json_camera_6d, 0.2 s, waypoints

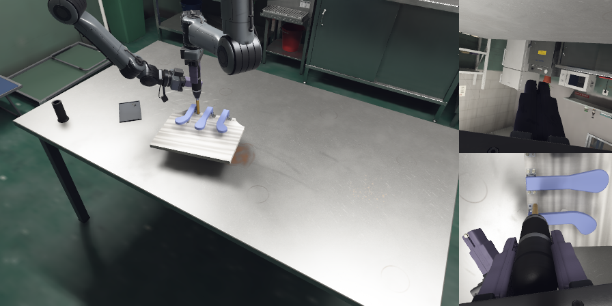R -129 -286 1259, -2 73 68, -14 67 -73, 36. L -129 -292 1405, 92 7 39, -25 -66 71, 2. Base. Camera 900, 1 -74 -68
{"right": {"position": [-0.129, -0.286, 1.259], "rotation": [0.990, 0.108, -0.090, -0.139, 0.671, -0.729], "gripper": 0.036}, "left": {"position": [-0.129, -0.292, 1.405], "rotation": [-0.309, 0.749, 0.586, -0.252, -0.658, 0.710], "gripper": 0.002}, "base": [0.000, 0.000, 0.000]}

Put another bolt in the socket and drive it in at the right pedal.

{"right": {"position": [-0.129, -0.287, 1.260], "rotation": [0.990, 0.110, -0.086, -0.138, 0.673, -0.727], "gripper": 0.000}, "left": {"position": [-0.129, -0.292, 1.405], "rotation": [-0.309, 0.749, 0.586, -0.252, -0.658, 0.709], "gripper": 0.000}, "base": [0.000, 0.000, 0.000]}
